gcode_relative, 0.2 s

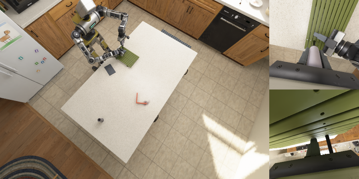R 487 82 50, 20 80 -57, -97 24 0, 0. L 447 88 178, 0 0 -100, -7 -100 0, 34. Base. Camera 1066 -690 1364, -13 27 -95, 85 53 4

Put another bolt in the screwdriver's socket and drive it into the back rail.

T1 G91 G1 X-0.4 Y0.1 Z-0.3
T2 G91 G1 X0.1 Y0.5 Z6.3 A0.0 B0.0 C0.0 S23.8
